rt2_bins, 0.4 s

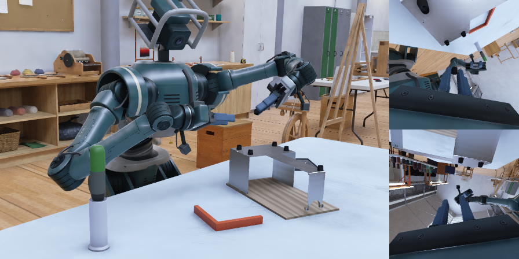R 411 -138 231, 35 93 -11, -87 29 -39, 27. L 402 42 241, -30 -81 -51, 60 -58 56, 16. Base. Camera 1180 -1194 465, -63 75 -20, 76 65 2

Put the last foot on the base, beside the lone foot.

0 115 140 130 141 114 129 193 128 76 126 82 175 134 230 128 128 128
